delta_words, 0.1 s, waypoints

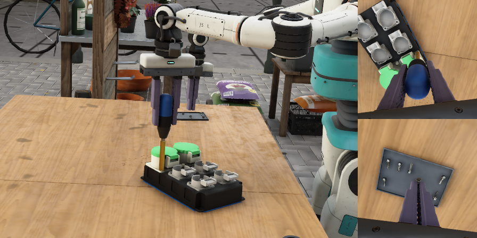R 77 562 2144, -4 100 -4, 96 5 29, 3. L -13 416 1443, 0 100 1, -95 0 -32, 36. Base. Camera 1363, 2 27 96, 100 -6 0

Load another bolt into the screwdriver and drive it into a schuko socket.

R up 12 near 43 tipnear 2 ccw 10 tipleft 7 close 3 L down 9 cw 1 close 36 B500500500
